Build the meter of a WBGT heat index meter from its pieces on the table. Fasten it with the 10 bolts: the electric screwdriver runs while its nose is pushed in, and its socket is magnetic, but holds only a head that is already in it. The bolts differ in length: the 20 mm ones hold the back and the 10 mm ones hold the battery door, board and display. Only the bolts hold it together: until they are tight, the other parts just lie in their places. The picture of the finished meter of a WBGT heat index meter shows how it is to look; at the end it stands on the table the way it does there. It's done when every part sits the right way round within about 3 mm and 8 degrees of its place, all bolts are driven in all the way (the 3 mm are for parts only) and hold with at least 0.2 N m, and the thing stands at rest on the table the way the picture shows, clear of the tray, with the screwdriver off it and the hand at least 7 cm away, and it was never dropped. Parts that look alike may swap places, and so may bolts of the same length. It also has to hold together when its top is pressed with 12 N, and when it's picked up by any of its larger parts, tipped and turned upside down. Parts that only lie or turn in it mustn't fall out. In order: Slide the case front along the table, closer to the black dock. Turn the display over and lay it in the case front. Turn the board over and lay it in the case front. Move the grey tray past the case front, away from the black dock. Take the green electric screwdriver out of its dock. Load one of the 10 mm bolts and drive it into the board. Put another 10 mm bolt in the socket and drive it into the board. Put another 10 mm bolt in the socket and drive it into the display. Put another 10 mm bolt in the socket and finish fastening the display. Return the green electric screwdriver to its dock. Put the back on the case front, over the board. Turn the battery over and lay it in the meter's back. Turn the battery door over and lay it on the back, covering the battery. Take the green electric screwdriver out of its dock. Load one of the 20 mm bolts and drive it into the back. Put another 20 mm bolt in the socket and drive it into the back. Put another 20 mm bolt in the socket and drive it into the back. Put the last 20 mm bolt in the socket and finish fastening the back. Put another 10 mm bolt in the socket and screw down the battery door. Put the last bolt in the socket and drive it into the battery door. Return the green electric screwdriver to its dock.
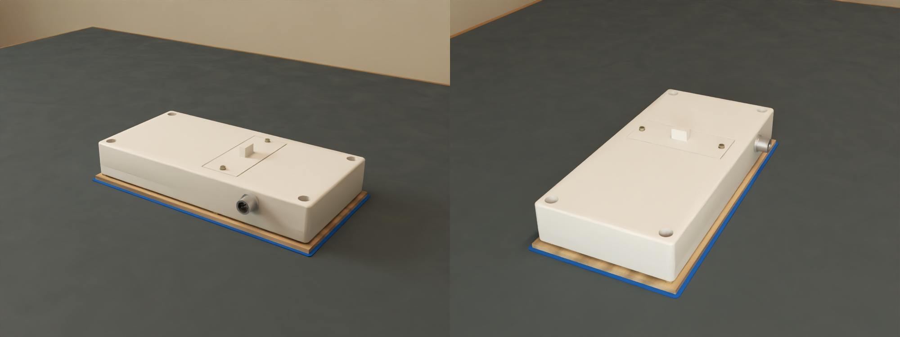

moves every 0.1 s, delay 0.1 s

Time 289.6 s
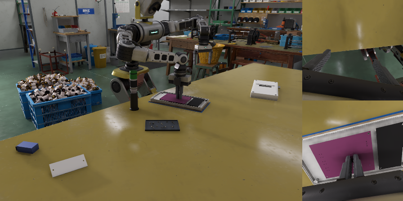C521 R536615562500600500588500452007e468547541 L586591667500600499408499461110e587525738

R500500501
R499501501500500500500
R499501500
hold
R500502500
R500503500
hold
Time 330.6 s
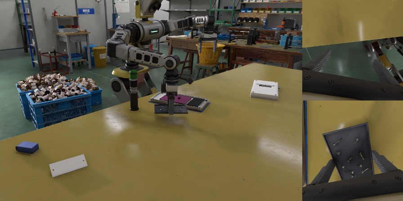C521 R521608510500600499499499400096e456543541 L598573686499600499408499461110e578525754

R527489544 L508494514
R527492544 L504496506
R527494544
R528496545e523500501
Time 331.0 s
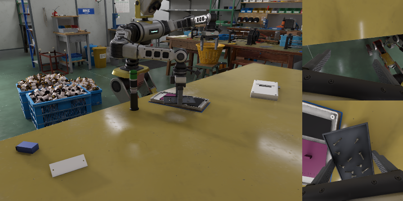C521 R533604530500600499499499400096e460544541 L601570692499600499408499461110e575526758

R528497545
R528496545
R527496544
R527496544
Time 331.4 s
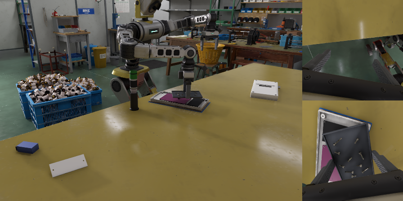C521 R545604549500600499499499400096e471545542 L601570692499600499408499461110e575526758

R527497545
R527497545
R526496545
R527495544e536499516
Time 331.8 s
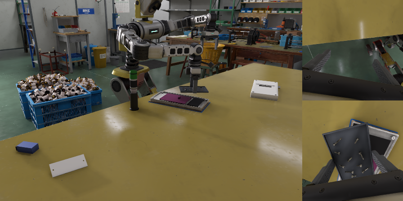C521 R557604569500600499499499400096e486547546 L601571692499600500408499461110e575526758

R527495544
R528496544
R527497544
R527496545
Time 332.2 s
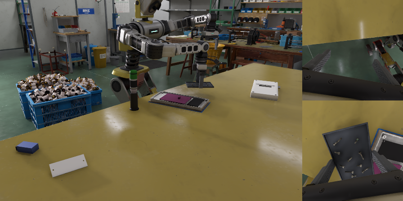C521 R569603588500600500499500400096e502547555 L601571692499600500408499461110e575526758

R528496545
R527497545
R526498544
R526499543
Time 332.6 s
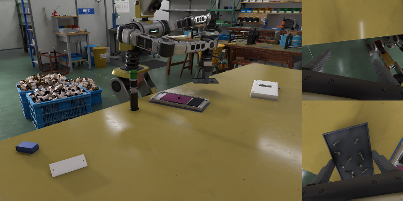C521 R581603608500600500499500400096e517548569 L602571692499600500408499461110e575526758

R525502541
R520508533
R514515523
R508519513
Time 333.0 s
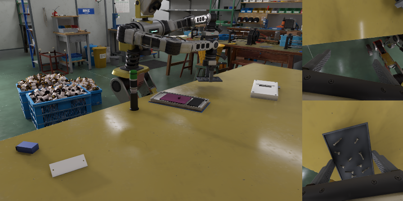C521 R590607624500600500499500400096e527548586 L602571692499600499408499461110e575526758

R505521508
R503519504
R501514501
R500509500
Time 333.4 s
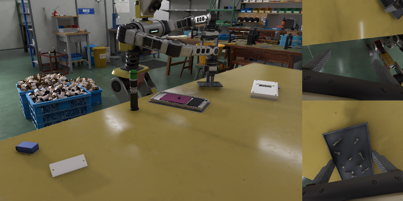C521 R592616627500600500499500400096e529552593 L602571692499600499408499461110e575526758

R499505500
R499503500
R499503500
R500503500
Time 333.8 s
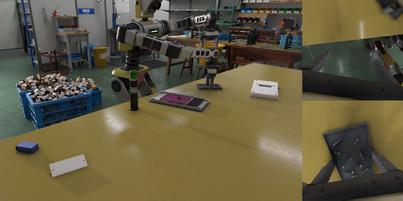C521 R592620627500600500499500400096e529554594 L601571692499600499408499461110e575526758

R500502500
R500502500500500500500
hold
hold
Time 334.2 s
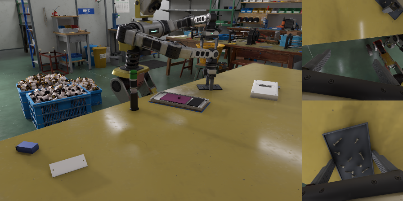C521 R592621627500600500499500400096e529555594 L601570692499600499408499461110e575526758

hold
hold
hold
hold
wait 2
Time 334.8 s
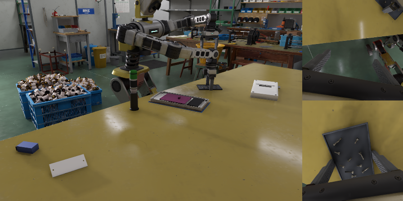C521 R592621627500600500499500400096e529555594 L601571692499600499408499461110e575526758

hold
R500504500500501500514
hold
hold
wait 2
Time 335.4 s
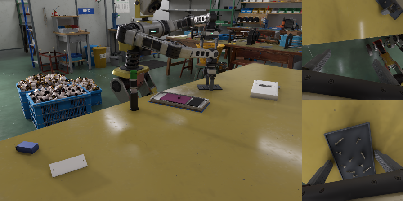C521 R592621628500600500499500400110e529555595 L601570692500600499408499461110e575526758

R499504498500500500500
R499501498
R499494498
R499484498
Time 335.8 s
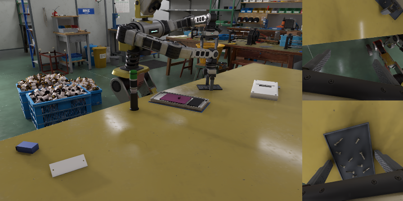C521 R592621628500600500499500400110e529555594 L601571692499600499408499461110e575526758

R500475500
R500471501
R500467500
R500465499
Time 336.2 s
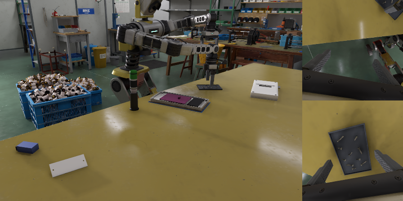C521 R592611627500600500499500400110e529550592 L601571692499600499408499461110e575526758

R501467500
R500473500
R500481501
R500489500
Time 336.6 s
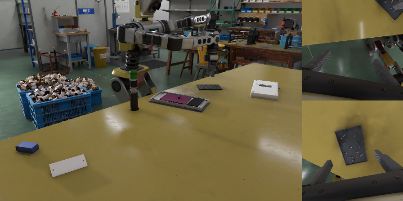C521 R592597627500600500499500400110e530543590 L601571692499600499408499461110e575526758

hold
R500499500
hold
hold
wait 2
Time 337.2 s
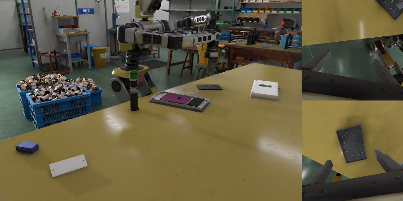C521 R592594627500600500499500400110e530542590 L601571692499600499408499461110e575526758

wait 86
R499498499
R493493494
R485485488500499500492
R476477481500498500500 L500500500
R470471477500498500487
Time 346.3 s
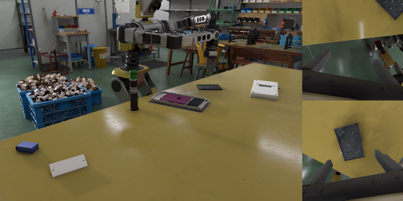C521 R589591625500600500500500400110e528540585 L601571692499600499408499461110e575526758

R467469475500498501500
R466470475500498501495
R464473473500498501500e472479465
R461477472500497501500e468476465 Le500498500
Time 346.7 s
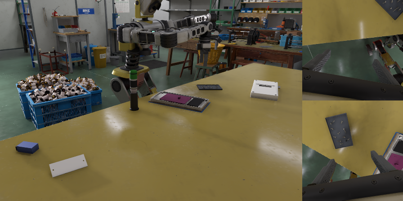C521 R575578614501600500503500400092e519536570 L601571692499600499408499461110e575526758

R459484470
R460490469500498501497
R460490468500498501500e458487472
R459493469500497501500
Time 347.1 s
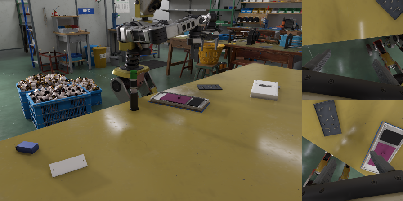C521 R558570601501600500506500400089e504529555 L602571692499600499408499461110e575526758

R458495469
R458496469500498501497
R458497468500497501500
R458496468e447501487
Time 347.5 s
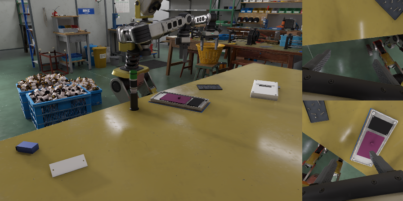C521 R540568588501600500509499400086e484527544 L601570692499600499408499461110e575526758

R458496469500498501500
R458496469500498501496
R458496469500498501500
R459495469500498500500
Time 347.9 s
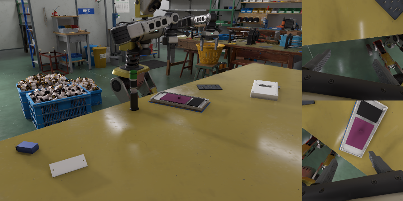C521 R522566574500600499513499401082e460528540 L601571692499600499408499461110e575525758

R459496468500497500500
R459496468500497501497
R458496468500498501507
R458495468
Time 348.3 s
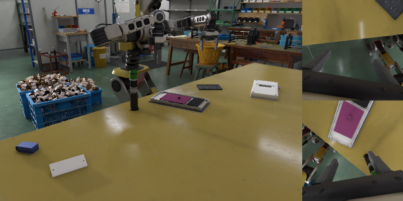C521 R504564560501600500517500401079e436531544 L601571692499600499408499461110e575525758

R459495469499498500500e461508520
R460497469499497500489
R462502471500498501500
R467506476500498501490
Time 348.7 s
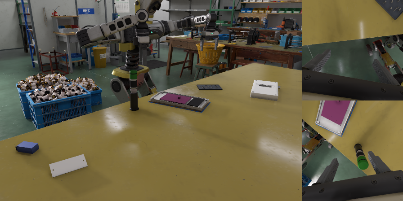C521 R486562546501600499520499402068e418533553 L601571692499600499408499461110e575527758

R480509486e485505512
R492510494 Le499496500
hold
hold
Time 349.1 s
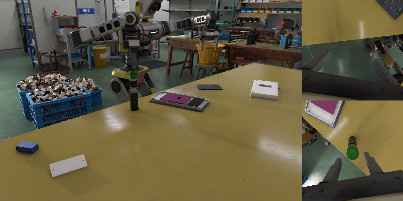C521 R476566539500600499521499402058e411535559 L601571692499600500408499461110e575526758

hold
hold
R500500500
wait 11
R500505500500499500500
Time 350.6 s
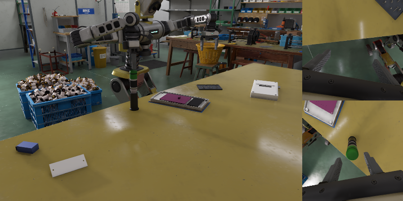C521 R476566539500600499521499402058e411534559 L601571692499600499408499461110e574525758

R500511501501499500500
R500514501
R500515500
R500516500e497503503
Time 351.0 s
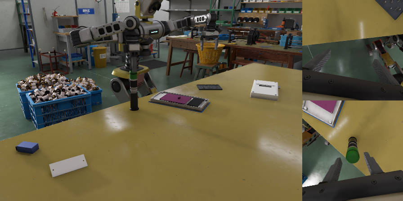C521 R476571539500600500522500403058e410534559 L601571692499600499408499461110e574525758

R500516500
R501515500
R501515500
R500516500
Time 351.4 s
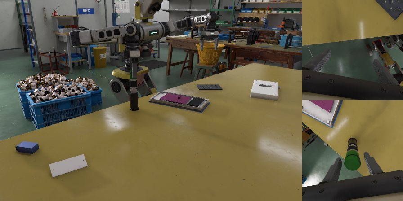C521 R477578539500600500522500403058e409535560 L601570692499600499408499461110e575526758

R500515500
R500514501
R499513501
R499509500
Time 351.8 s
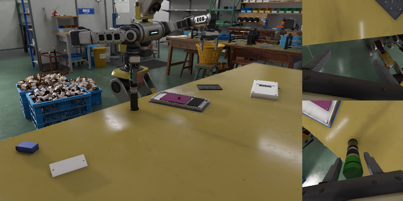C521 R477584539500600500522500403058e408534561 L601571692499600499408499461110e575526758

hold
hold
R500500500500500500460
R500500500500500500460
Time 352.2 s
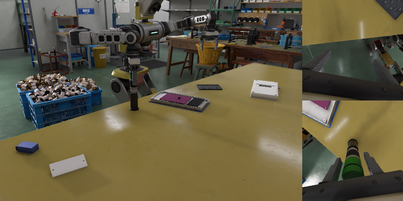C521 R476586539500600500522500403057e408534561 L601571692499600499408499461110e575526758

R500500500500500500460
R500500500500500500490
R500500500500500500490
R500500500500500500490
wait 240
R500499500 L500501499500502500500
R500492500 L499503493501507500500
R500484500 L499506487501514499493
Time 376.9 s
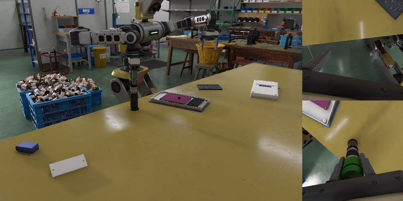C521 R476586539500600500522500403037e408534561 L601571692499600499408499462110e575526758

R500477500 L498509481502522499500
R500472500 L496512476502528499495
R500466500 L496513473502531499500
R500464501 L497513473502531500495
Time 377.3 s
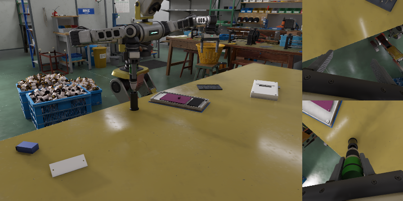C521 R476577539500600500522500403037e408534561 L601574684501600502400501492098e579524751

R500468500 L497514473502531500500e514493474
R502474501e508502493 L496514473502531500496
R507479505501499499500 L496513473502531500500
R513484509501499498500 L496514474502531501495e510499473
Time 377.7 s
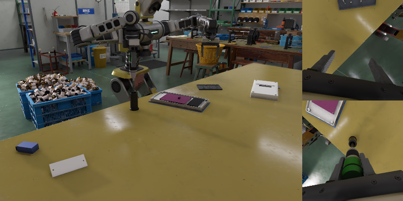C521 R476563539500600500522500403037e411534558 L599580672503600505408501539089e586522740

R523490514500499497500 L497513474501531501500
R529497519501498497500 L496513474501531501496
R532499520501498496500 L497513474502531501500
R532499520501498496500 L497513474502531502495
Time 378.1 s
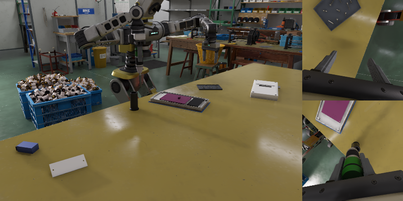C521 R485559545504600501524500403037e418534553 L598586660504600506436498577080e590522728

R531498520501498496500 L496513473501530502500
R532498520501498496500e524496488 L496513473500530502495e504503474
R534497523500497498500 L496513474500531502500
R538496525499496501500 L497513474500532502496
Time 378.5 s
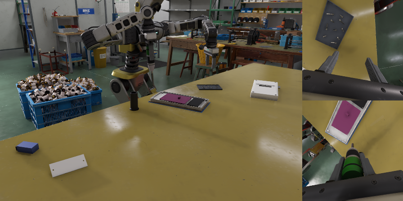C521 R499559554509600503527500404037e428534547 L596592648504600507477494597070e593524716

R540497526499496502500 L497514474500531502500
R541497526499496502500 L496514476500531502495
R540497527499495501500e554491494 L496514479500531502500
R540496528499495501500e549483499 L497515481499531502481
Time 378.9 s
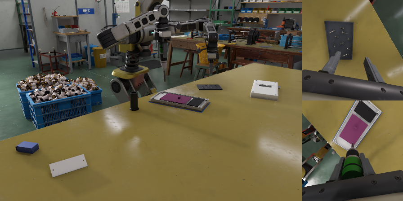C521 R516558565507600502533499406037e451532541 L595598637504600506524494597061e593528705

R540496527499496502500e546477504 L498518483499531502500
R540496526499496502500e547478508 L498521486499531502476
R540496526499495502500e545478512 L498521489498529502500
R539496525499495501500 L498521494498525502491
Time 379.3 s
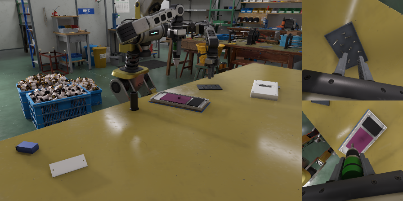C521 R534557577504600501539499408037e473524542 L594606629502600503566496575018e593533698

R537497524500496501500 L499517497499518501500
R532497521500497501500 L500510499499511501500
R523499515500497501500 L500505500500505500500
R515498510
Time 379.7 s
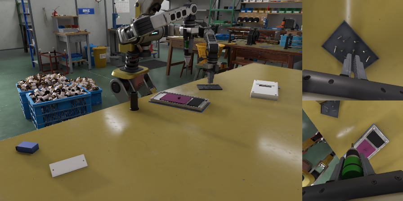C521 R550556588501600500545500411037e491519549 L593613627500600501585499553008e593538696

L500500500500500500500
R501499501
R500499500
hold
